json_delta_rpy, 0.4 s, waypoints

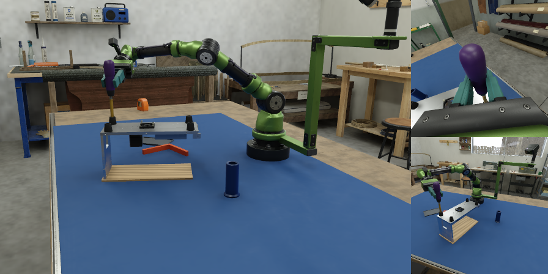R 593 -51 307, 46 81 -37, 87 -50 0, 29. Camera 768 1223 473, -36 -89 -27, -93 38 1

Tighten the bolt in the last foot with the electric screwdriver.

{"arm": {"position": {"x": 0.8, "y": -0.2, "z": -3.8}, "rotation": {"roll": 0.0, "pitch": 0.1, "yaw": 0.0}, "grip": 0.00}}
